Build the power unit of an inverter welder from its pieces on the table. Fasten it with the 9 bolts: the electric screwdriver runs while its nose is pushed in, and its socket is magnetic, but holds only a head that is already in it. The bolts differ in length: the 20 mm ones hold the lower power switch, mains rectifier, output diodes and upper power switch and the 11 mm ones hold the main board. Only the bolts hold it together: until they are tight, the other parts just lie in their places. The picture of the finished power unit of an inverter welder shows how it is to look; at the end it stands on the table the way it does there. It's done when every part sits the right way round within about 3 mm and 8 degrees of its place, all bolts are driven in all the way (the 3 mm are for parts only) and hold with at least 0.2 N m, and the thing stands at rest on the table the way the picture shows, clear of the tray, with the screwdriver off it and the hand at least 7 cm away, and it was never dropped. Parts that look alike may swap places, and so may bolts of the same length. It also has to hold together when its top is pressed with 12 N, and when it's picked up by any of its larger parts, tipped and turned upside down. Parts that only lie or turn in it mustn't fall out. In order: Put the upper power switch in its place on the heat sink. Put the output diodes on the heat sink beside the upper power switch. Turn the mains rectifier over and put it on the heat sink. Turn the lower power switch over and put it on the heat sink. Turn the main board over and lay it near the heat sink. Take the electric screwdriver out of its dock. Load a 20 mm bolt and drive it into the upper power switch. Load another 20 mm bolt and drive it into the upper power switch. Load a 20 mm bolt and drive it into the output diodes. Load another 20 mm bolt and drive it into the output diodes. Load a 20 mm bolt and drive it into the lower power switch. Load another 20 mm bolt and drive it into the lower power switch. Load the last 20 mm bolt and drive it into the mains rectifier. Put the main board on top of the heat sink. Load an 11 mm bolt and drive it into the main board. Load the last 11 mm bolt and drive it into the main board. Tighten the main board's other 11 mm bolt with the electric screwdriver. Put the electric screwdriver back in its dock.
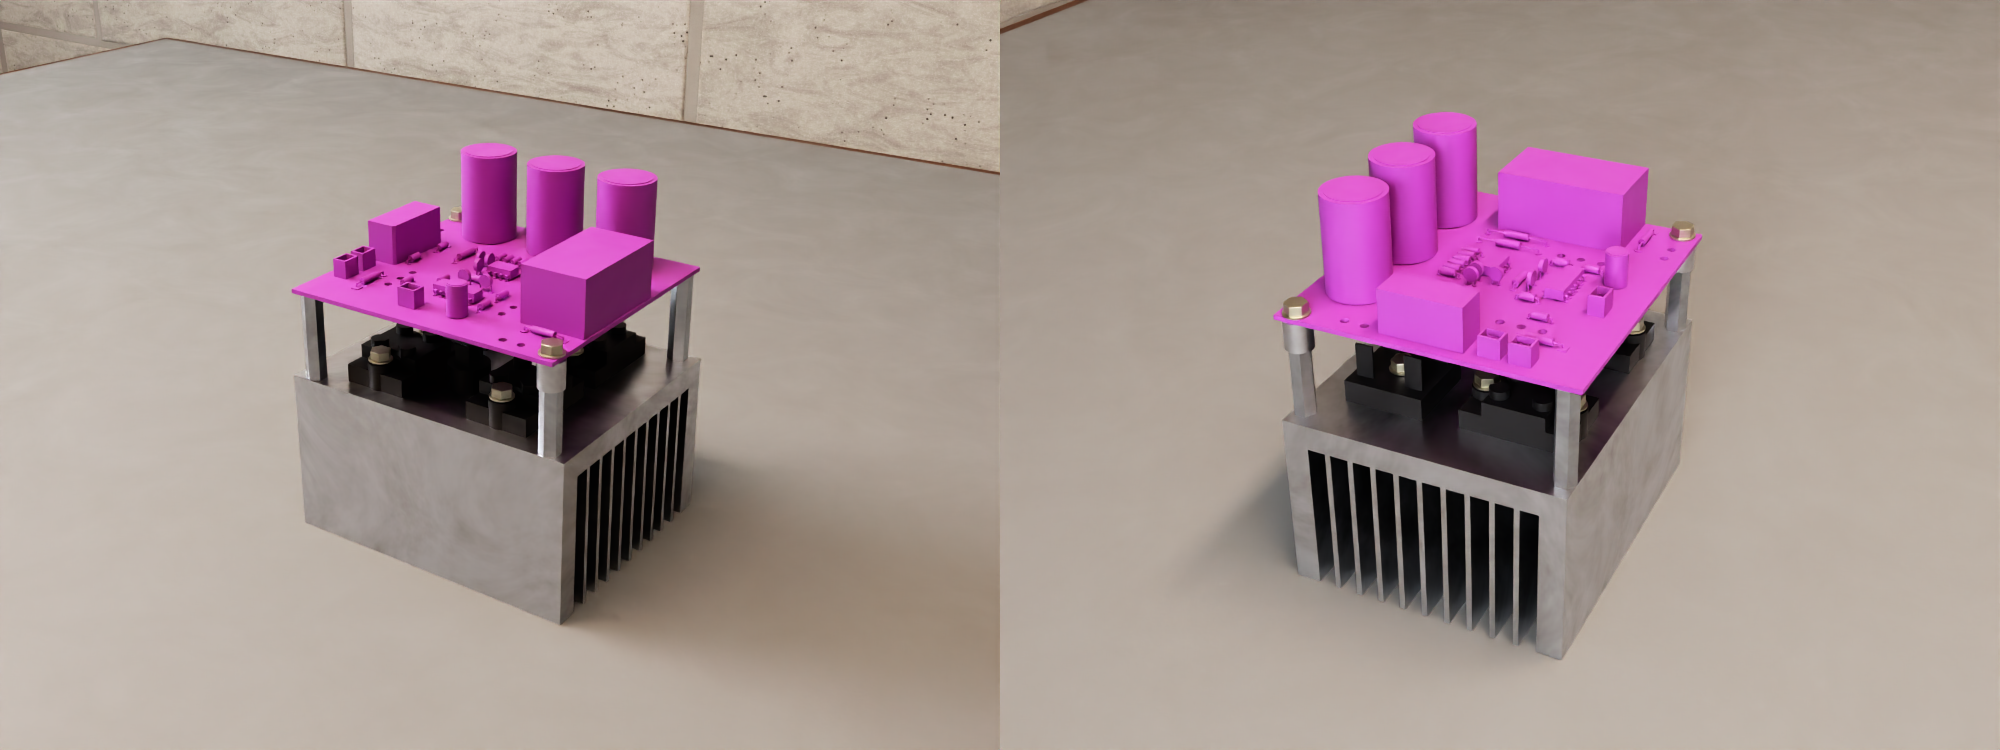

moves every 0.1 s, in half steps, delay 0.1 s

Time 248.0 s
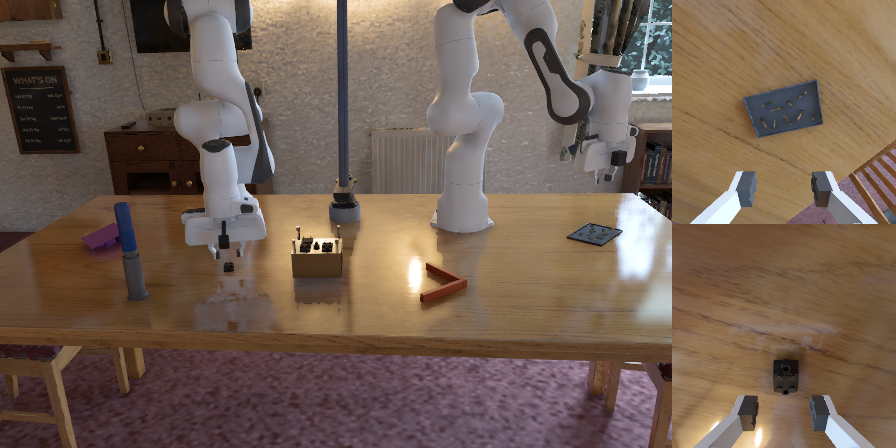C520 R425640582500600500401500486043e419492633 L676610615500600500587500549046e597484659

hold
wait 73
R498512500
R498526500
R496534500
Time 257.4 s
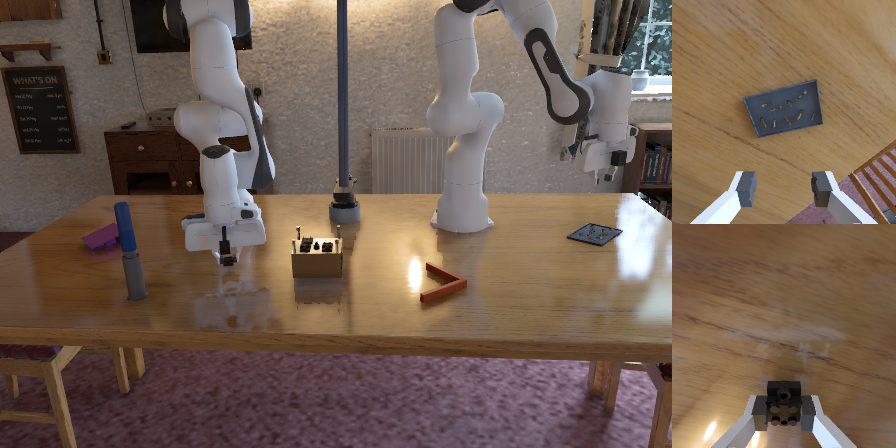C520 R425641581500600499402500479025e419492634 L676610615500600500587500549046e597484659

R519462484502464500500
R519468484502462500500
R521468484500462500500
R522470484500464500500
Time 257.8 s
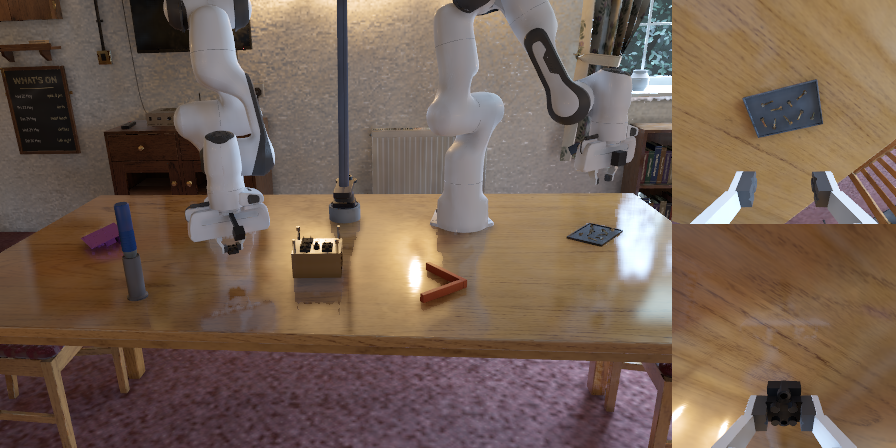C520 R429633578500600500412500453025e417488641 L676610615500600500587500548046e597484659

R521472484500464500500
R521474484500464500500
R522474484500464500500
R524476482500462500500
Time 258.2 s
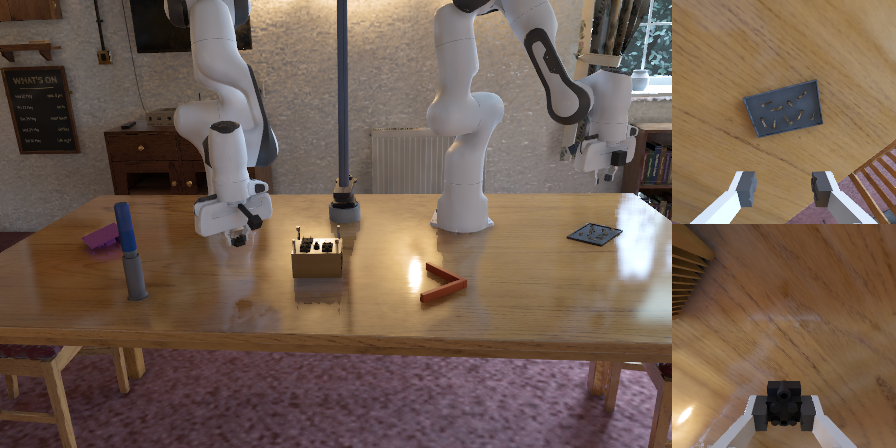C520 R434627575500600500428500431025e417487644 L676610615500600500587500549046e597484659

R524478482500462500500
R527482485500464500500
R529484487500464500500
R531486493500462500500
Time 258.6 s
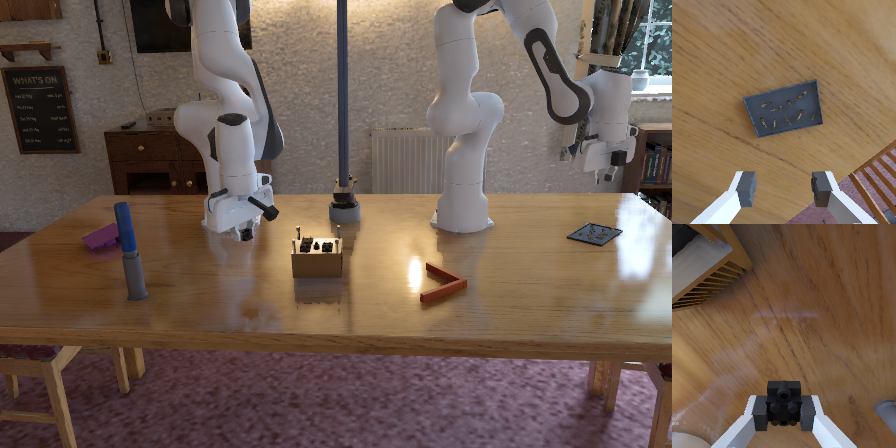C520 R440622571500600500453500412025e418487646 L676610615500600500587500549046e597484659

R534488497500462500500
R534486501498462500500
R534486503500464500500
R535486505500464498500
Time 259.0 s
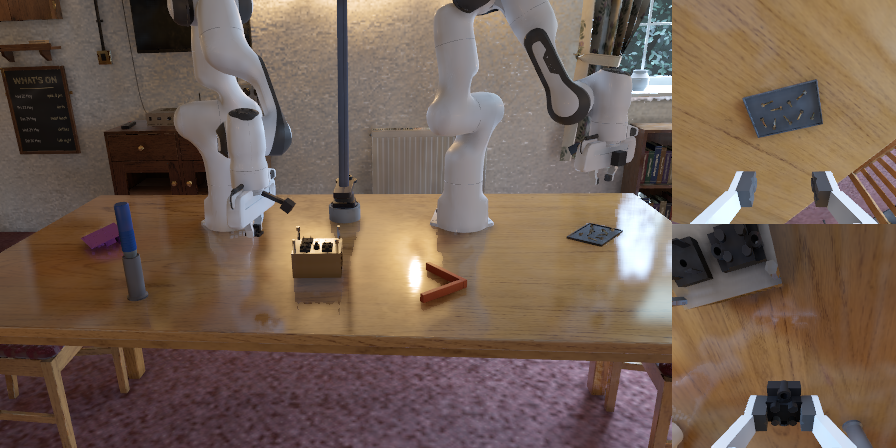C520 R446620571500600500477500403025e419486647 L676610615500600500587500549046e597484659

R535488507500462500500
R535486507500462500500
R537486506500462500500
R535486507500462500500
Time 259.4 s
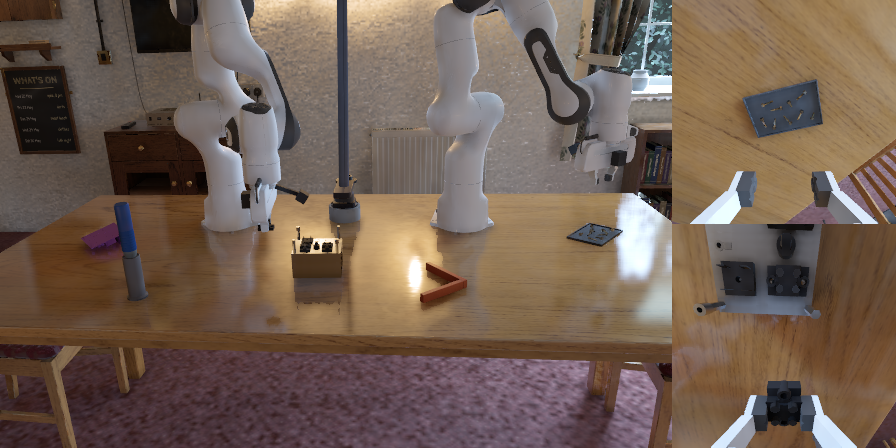C520 R454617572500600500505500400025e420486649 L676610615500600500587500549046e597484659

R535488509500464500500
R535490509500464500500
R535490509500462500500
R533492509500462500500
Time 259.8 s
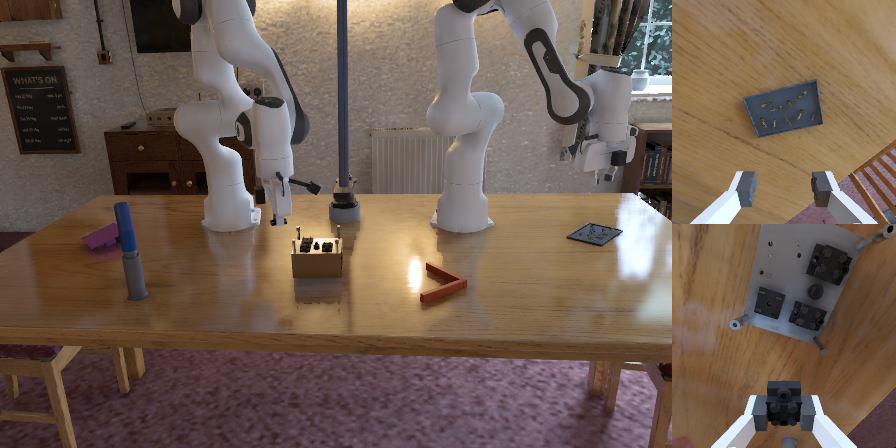C520 R462614574500600500536500407025e421486650 L676610615500600500587500549046e597484659

R535494509500462498500
R533496509500464498500
R533498509500464500500
R533502509500462500500
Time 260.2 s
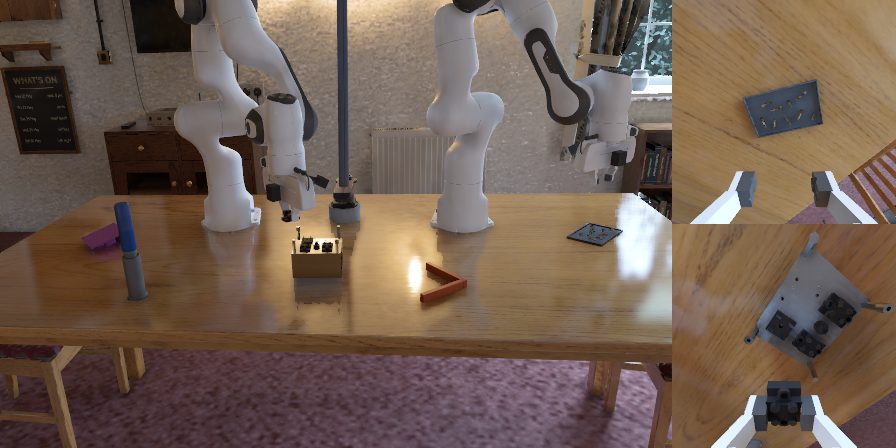C520 R468613575501600500557499418025e422486651 L676610615500600500587500549046e597484659

R533504509500462500500
R531504509500464500500
R531506509500464500500
R531508509500462500500
